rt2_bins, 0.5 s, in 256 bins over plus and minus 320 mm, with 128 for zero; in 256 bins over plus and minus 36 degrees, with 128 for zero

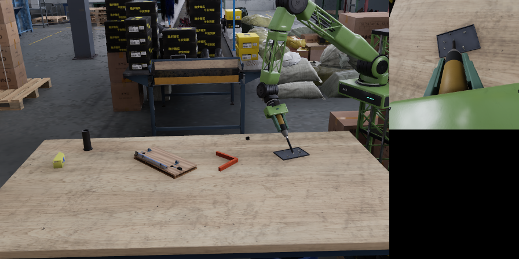R 759 165 92, 2 73 -69, 100 -3 -1, 34. Base. Camera 1838 1749 845, -33 -87 -37, -93 36 -3

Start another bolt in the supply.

0 128 134 128 128 128 128 196 128 128 128
